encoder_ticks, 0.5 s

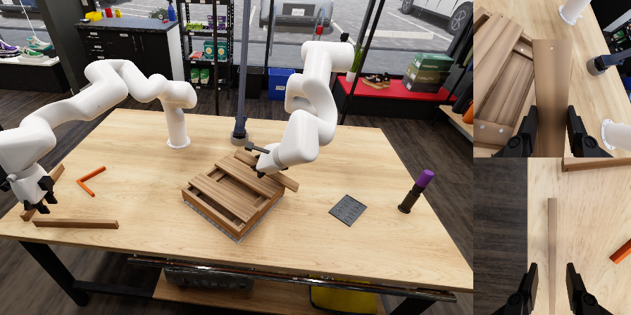R joints 3 50 -46 73 35 71 42, 650 -608 129, 0 0 -100, -100 -10 0, 36. L joints 21 14 -10 108 37 92 -98, 430 109 213, -55 -47 -69, -84 28 47, 37. Camera 1147 87 807, -78 -7 -63, -11 99 3
2082,2619,1529,2873,2451,2861,2522,36,2286,2204,1932,3280,2465,3089,931,37

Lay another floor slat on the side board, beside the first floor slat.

2083,2619,1529,2873,2451,2861,2522,36,2501,2170,2049,3313,2155,2770,1098,1
